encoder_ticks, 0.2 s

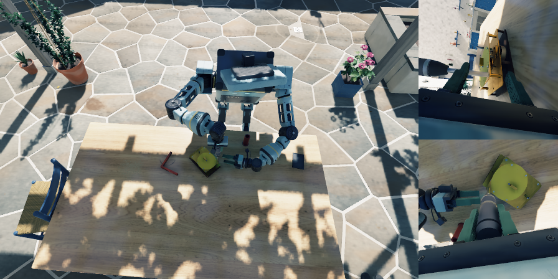R joints 128 31 -84 92 -81 98 -117, 534 -136 1005, 0 3 -100, 0 -100 -3, 34. L joints 84 17 -71 69 139 -55 -1, 517 -83 838, -22 -96 -17, 4 16 -99, 66. Torso joints 375. Base. Camera 1157 -151 2187, -50 -3 -86, -6 100 0
3507,2400,1089,3099,1121,3168,715,34,3000,2247,1235,2833,3626,1426,2036,66,375,0,0,2048

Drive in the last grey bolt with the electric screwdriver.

3510,2395,1083,3095,1120,3180,715,24,3000,2247,1235,2833,3626,1427,2036,66,375,0,0,2048
